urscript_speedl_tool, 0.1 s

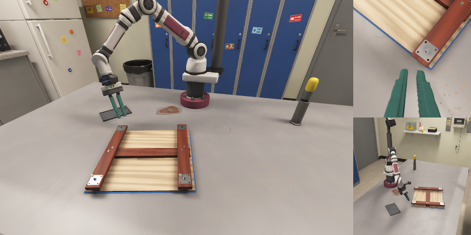R -253 366 628, 25 93 -29, -83 5 -55, 14. Camera 434, -1 52 85, 100 2 0

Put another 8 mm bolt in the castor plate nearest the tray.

speedl(in_tool([-0.233, 0.030, -0.051, -0.13, -0.42, 0.25]), a=5)
rq_move(210)
